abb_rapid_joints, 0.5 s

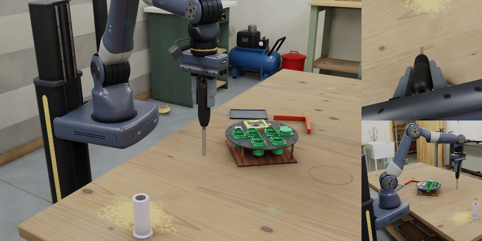R joints 32 35 62 0 83 -107, 500 -268 286, 0 0 -100, -97 26 0, 31. Torso joints 467. Base. Camera 859 -1240 652, -37 85 -38, 92 39 -2
MoveAbsJ [31.5,34.9,61.5,0.3,83.2,-106.5], vmax, fine, tool0;
g_MoveTo 31.3;
Set_torso [466.8];
Set_base [0.0,0.0,0.0];

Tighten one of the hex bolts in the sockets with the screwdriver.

MoveAbsJ [18.7,34.4,63.6,0.7,81.6,-93.8], vmax, fine, tool0;
g_MoveTo 0.0;
Set_base [0.0,-0.2,0.0];
